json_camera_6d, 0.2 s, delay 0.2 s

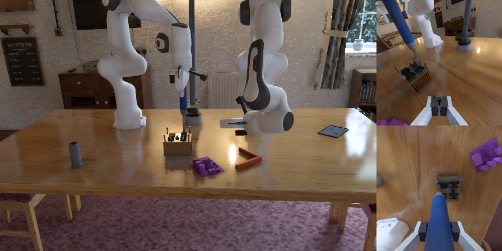R -24 -144 1362, 4 94 35, -11 35 -93, 32. L 174 -11 1326, -66 2 75, 75 -5 66, 3. Camera 585, -4 -94 -34
{"right": {"position": [-0.024, -0.144, 1.362], "rotation": [0.994, 0.005, -0.113, -0.108, 0.353, -0.929], "gripper": 0.032}, "left": {"position": [0.174, -0.011, 1.326], "rotation": [-0.049, -0.999, -0.022, 0.753, -0.051, 0.656], "gripper": 0.003}}

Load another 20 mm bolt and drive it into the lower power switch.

{"right": {"position": [-0.024, -0.141, 1.364], "rotation": [0.993, 0.002, -0.115, -0.109, 0.347, -0.931], "gripper": 0.000}, "left": {"position": [0.122, -0.005, 1.350], "rotation": [-0.114, -0.969, -0.219, 0.727, -0.232, 0.646], "gripper": 0.000}}
